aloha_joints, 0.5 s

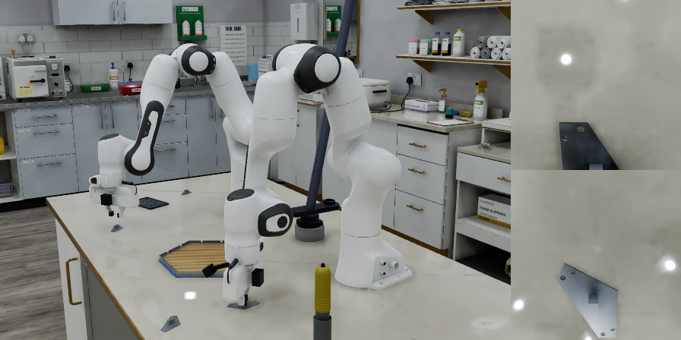R joints -4 22 -4 137 4 21 -45, 552 -428 58, 0 0 -100, -57 82 0, 30. L joints 2 19 -1 158 3 2 -47, 428 353 20, 0 0 -100, -72 -69 0, 7. Camera 1062 1659 707, -45 -86 -23, -89 46 -2
[0.043, 0.330, -0.012, 2.766, 0.057, 0.041, -0.825, 0.09, -0.068, 0.391, -0.061, 2.389, 0.064, 0.365, -0.790, 0.37]

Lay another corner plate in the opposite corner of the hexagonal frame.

[0.068, 0.284, -0.021, 2.778, 0.063, 0.075, -0.797, 0.00, -0.068, 0.391, -0.061, 2.389, 0.064, 0.365, -0.790, 0.37]
